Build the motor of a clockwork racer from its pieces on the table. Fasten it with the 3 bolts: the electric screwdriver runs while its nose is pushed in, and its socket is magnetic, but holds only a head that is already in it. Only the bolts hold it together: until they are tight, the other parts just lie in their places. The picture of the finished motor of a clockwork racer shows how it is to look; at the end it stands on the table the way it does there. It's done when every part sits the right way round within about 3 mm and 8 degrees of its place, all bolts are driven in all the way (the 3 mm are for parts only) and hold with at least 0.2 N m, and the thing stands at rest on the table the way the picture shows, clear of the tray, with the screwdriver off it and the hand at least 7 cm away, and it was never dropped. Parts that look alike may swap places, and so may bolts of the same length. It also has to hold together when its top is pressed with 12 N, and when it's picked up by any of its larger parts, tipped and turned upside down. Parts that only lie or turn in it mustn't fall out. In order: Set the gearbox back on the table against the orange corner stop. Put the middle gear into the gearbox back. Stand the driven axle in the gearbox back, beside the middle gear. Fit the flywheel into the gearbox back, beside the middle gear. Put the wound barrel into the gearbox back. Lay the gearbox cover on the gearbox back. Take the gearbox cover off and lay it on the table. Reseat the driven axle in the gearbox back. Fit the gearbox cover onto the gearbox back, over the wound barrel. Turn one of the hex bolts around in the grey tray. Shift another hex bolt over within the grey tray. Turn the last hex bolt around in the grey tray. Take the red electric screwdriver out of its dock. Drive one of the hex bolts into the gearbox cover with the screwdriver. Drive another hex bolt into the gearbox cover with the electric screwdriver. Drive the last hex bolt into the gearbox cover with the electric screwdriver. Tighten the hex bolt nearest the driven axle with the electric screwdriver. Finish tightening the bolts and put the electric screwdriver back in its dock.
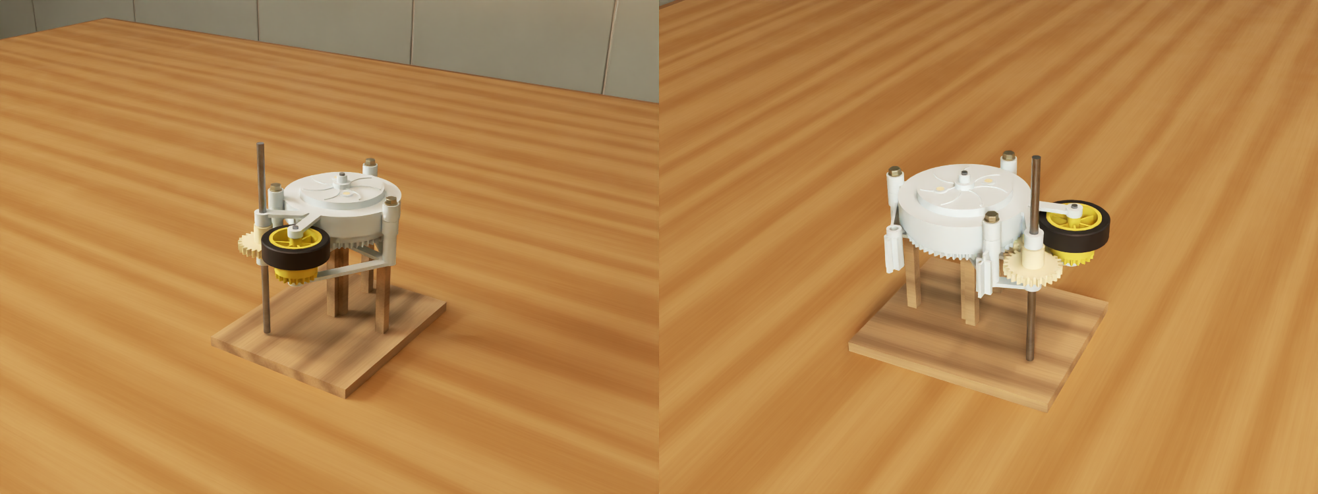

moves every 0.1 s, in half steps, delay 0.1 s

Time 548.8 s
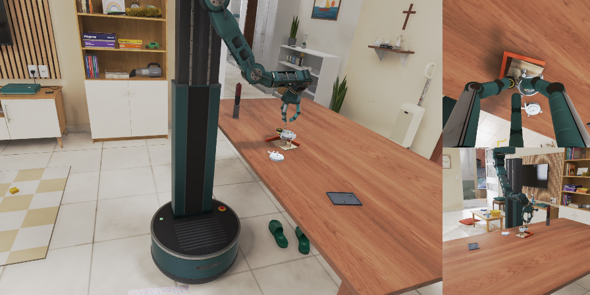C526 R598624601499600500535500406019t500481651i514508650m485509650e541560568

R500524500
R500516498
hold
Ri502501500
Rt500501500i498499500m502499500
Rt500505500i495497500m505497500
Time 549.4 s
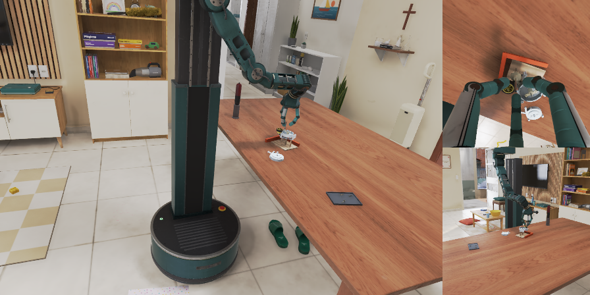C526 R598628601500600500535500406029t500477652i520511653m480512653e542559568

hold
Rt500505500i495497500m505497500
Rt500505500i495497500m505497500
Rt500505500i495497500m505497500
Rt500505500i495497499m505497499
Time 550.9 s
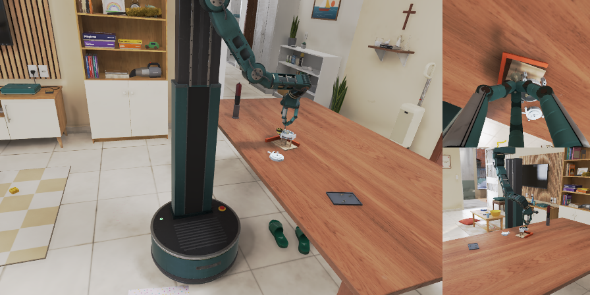C526 R598628601500600500535500406000t500491652i505503652m493504652e542559568

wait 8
Rm514491490
Ri486492491m514491490
Rm514491490
Rm514491490
Rm514491490
Rm514491490
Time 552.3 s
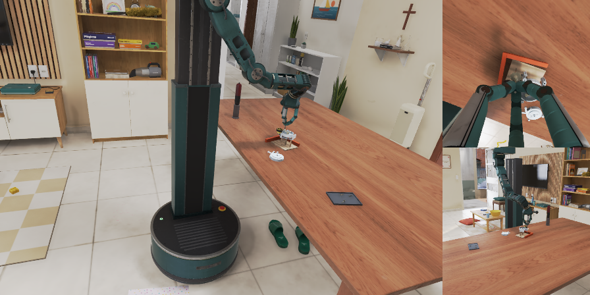C526 R598628601500600500535500406000t500492652i505503652m493504652e542559568

Rt500512493m514491490
Rm514491490
Rm514491490
Rm514490490
Rm514490490
Rm514490490
Rm514490490
Rm514490490
Rm514490490
Rm514490490
Rm514490490
Rm514490490
Rm514490490
Rm514490490
Rm514490490
Rm514490490
Rm514490490
Rm514490490
Rm514490490
Rm514490490
Rm514490490
Rm514490490
R502500500498500504500m514490490
R504498502497500510500m514489490
R506498503497500510500m514489490
R506498503497500508500i487491491m514489490
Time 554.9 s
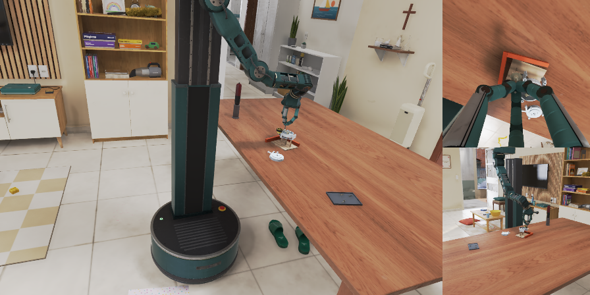C526 R599628601495600499535500406000t500492652i505503652m493504652e544557569

R504498502497500506500i487491491m514489490
R502496502498500504500i487491491m514489490
R500496500i487491491m514489490
Ri487491491m514489490
R500498498i487491491m514489490
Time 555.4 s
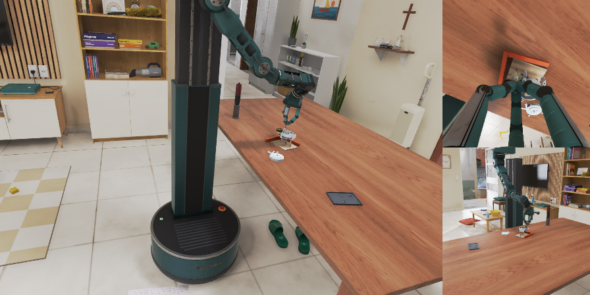C526 R599628601491600497535500406000t500492652i505503652m493504652e549553570

R500496500500502500500i487491491m514489490
R500498500500508500500i487491491m514489490
R500500500500512500500i487491491m514489490
R498500500500516500500i487491491m514489490
R498498500500518500500i487491491m514489490
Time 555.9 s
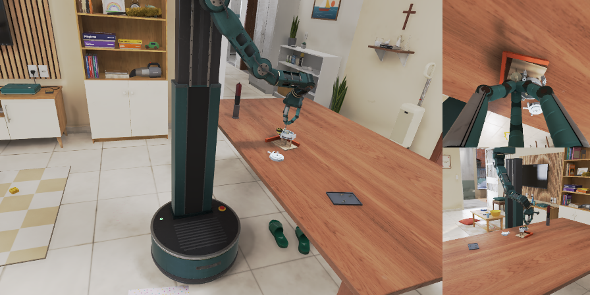C526 R599627601491600497529500404000t500492652i505503652m493504652e548554570

R500500500500516498500i487491491m514489490
R498500500500514498500i487491491m514489490
R496500498500510496500i487491491m513489490
R496500498501506494500i487491491m513489490
Ri487491491m513489490
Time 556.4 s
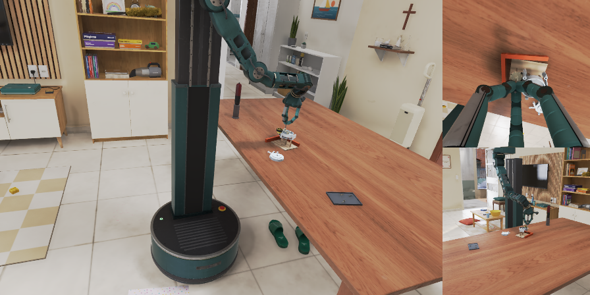C526 R599627601493600498516500401000t500492652i505503652m493504652e543558568

Ri487491491m513489490
Ri487491491m513489490
Ri487491491m513489490
Ri487491491m513489490
Rt499512493i487491491m513489490
Rt499512493i487491491m513488490
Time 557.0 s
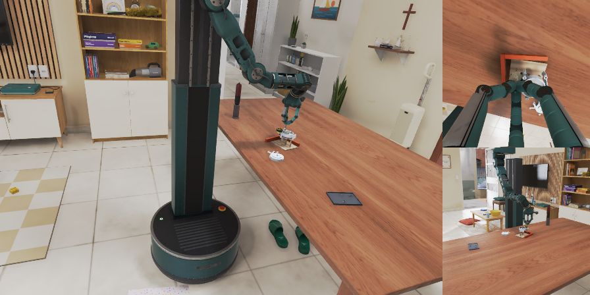C526 R599627601494600499516500401000t500492652i505503652m493504652e542559568

Rt499512493i487491491m513488490
Rt499512493i487491491m513488490
Rt499512493i487491491m513488490
Rt499512493i487491491m513488490
Rt499512493i487491491m513488490
Rt499512493i487491491m513488490
Rt499512493i487491491m513488490
Rt499512493i487491491m513488490
Rt499512493i487491491m513488490
Rt499512493i487491491m513488490
Rt499512493i487491491m513488490
Rt499512493i487491491m513488490
Rt499512493i487491491m513488490
Rt499512493i487491491m513488490
Rt499512493i487491491m513488490
Rt499512493i487491491m513488490
Rt499512493i487491491m513488490
Rt499512493i487491491m513488490
Rt499512493i487492491m513488489
Rt499512493i487492491m513488489
Rt499512493i487492491m513488489
Rt499512493i487492491m513488490
Rt499512493i487492491m513488490
Rt499512493i487492491m513488490
Rt499512493i487492491m513488490
Rt499512493i487492491m513488490
Rt499512493i487492491m513488490
Rt499512493m513488490
Rt499512493m513488490
Rt499512493m513488490
R500502500500502500500t499512493m513488490
Rt499512493i488492492m513488490
R498502500t499512493i488492492m513488490
R498502500500500498500t499512493i488492492m513488490
R498504500t499512493i488492491m513488490
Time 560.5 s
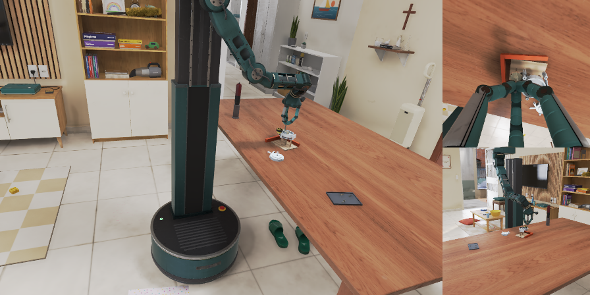C526 R599627601494600499515500401000t500492651i505503652m493504651e542559568

Rt499512493i488492492m513488490
R498502498502500498500t499512493i488492492m513488490
Rt499512493i488492492m513488490
R500502500t499512493i487492492m513488490
R500502500500500498500t499512493i487492492m513488490
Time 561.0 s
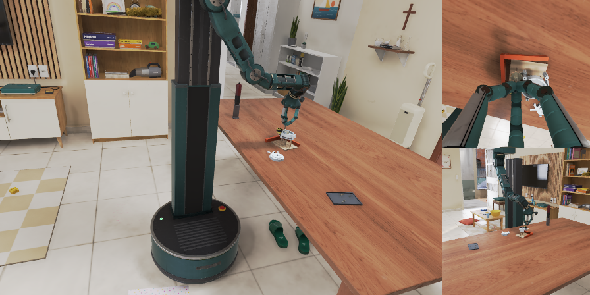C526 R598628601496600500515500401000t500492651i506503652m493504651e540560567

Rt499512493i487492492m513488490
Rt499512493i487492491m513488490
Rt499512493i487492491m513488490
Rt499512493i487492491m513488490
Rt499513493i487492491m513488490
Rt499513493m513488490
Rt499512493i488492492m513488490
Rt499513493i488492492m513487490
Rt499513493i488492492m513487490
Rt499513493i488492492m513487490
Rt499513493i488492492m513487490
Rt499513493i488492492m513487490
Rt499513493i488492492m513487490
Rt499513493i488492492m513487490
Rt499513493i488492492m513487490
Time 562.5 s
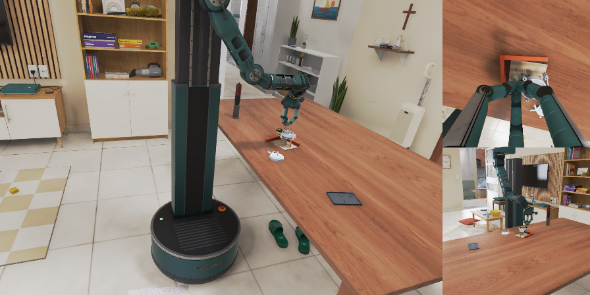C526 R599629601497600500515500401000t500492652i506503652m493504652e540561567

Rt499513493i488492492m513487490
Rt499513493i488492492m513487490
Rt499513493i488492492m513487490
Rt499513493i488492492m513487490
Rt499513493i488492492m513487490
Rt499513493i488492492m513487490
Rt499513493i488492492m513487490
Rt499513493i488492492m513487490
Rt499513493i488492492m513487490
Rt499513493i488492492m513487490
Rt499513493i488492492m513487490
Rt499513493m514487490
Rt499513493m514487490
Rt499513492m514487489
Rt499513492m514487489
Rt499513492m513487489
Rt499512493m514487489
Rt499512493m514487489
Rt499512493m513487490
Rt499512493m513487490
Rt499513493m513487490
Rt499513493m513487490
Rt499513493m513487489
Rt499513492m513487489
Rt499513492m513487489
Rt499513493m513487490
Rt499512493m513487490
Rt499512493m513487490
Rt499513492m513487489
Rt499513492m513487489
Rt499513493m513487489
Rt499512493m513487490
Rt499512493m513487490
Rt499513493m513487490
Rt499513493m513487490
Rt499513492m513487489
Rt499513492m513487489
Rt499513492m513487489
Rt499512493m513487490
Rt499512493m513487490
Rt499512493m513487490
Rt499513493m513487489
Rt499513493m514487489
Rt499512493m514487489
Rt499513492m513487489
Rt499513492m513487489
Rt499513493m513487489
Rt499512493m513487490
Rt499512493m513487490
Rt499513493m513487490
Rt499513493m513487489
Rt499513493m514487489
Rt499513492m514487489
Rt499513492m513487489
Rt499513492m513487489
R498500500500504500500t499512493m513487490
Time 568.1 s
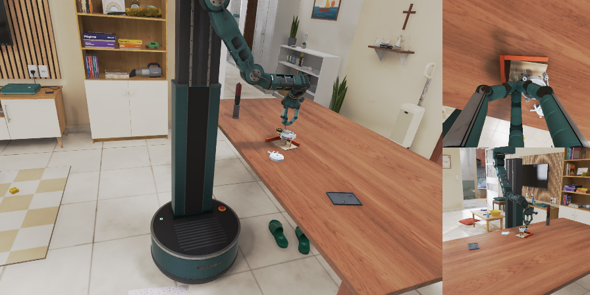C526 R599629601497600500515500401000t500492651i506503652m493504651e540561567

R498498500500508500500t499512493m513487490
R500498500500510500500t499512493m513487490
R500498500500508500500t499512493m514487489
R500500500500506500500t499513493m514487489
Rt499513493m514487489
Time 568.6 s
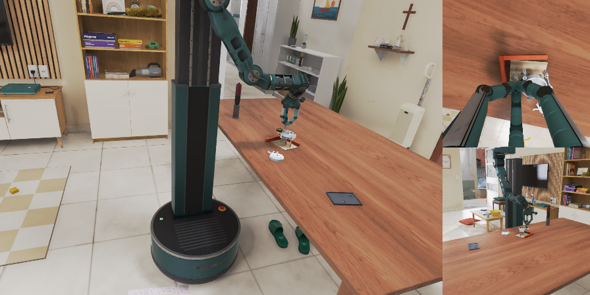C526 R598628601497600500508500400000t500492651i506503652m493504651e538562567

R500500500500498500500t499512493m513487489
R498500500500492500500t499513493m514487489
R500498500500490500500t499513493m514487489
R500498500500490500500t499512493i488493493m514489490
R500500500500492500500t499506497i494497497m506494496
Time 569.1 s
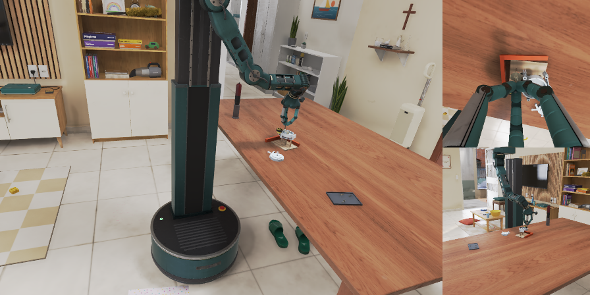C526 R598628601497600500513500401000t500492652i506503652m493504651e539561567

Rt500499500i499500500m500500501
Ri501500500m499500500
Rt500498500i501501500m499501500
Rt500498499i502501499m498501499
Rt500497499i503502499m497502499
Rt500495500i506504500m495503500
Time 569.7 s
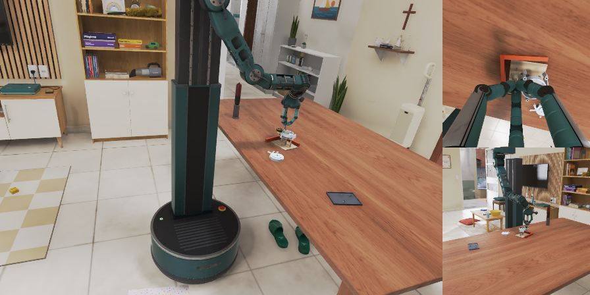C526 R598628601497600500516500401003t500489652i507504652m491505652e540561567

Rt500496501
hold
hold
Rt500494500i506503500m494503500
Rt500493500i507504500m494504500
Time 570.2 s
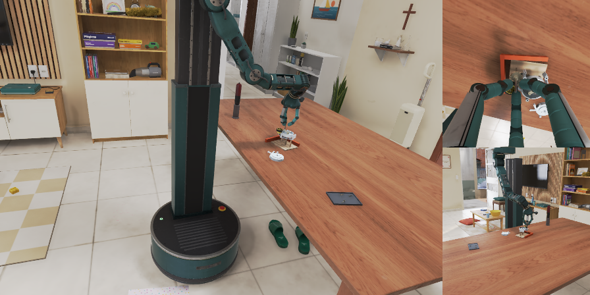C526 R598628601497600500516500401015t500484652i514508652m486508652e540561567

hold
Rt500497500
hold
Rt500499500
R500490500t500497500i502501500m498501500
R500478500
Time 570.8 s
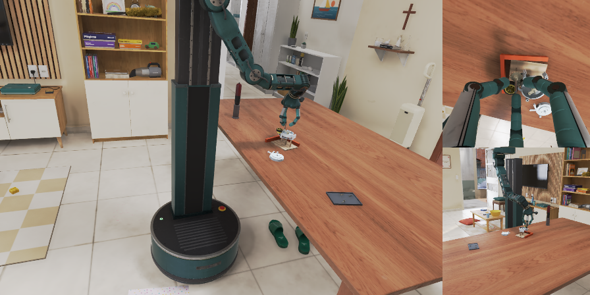C526 R598628601497600500516500401029t500477652i520512652m480511652e540561567

R500468500
R500466500
R498470500
R498476500
R500484500
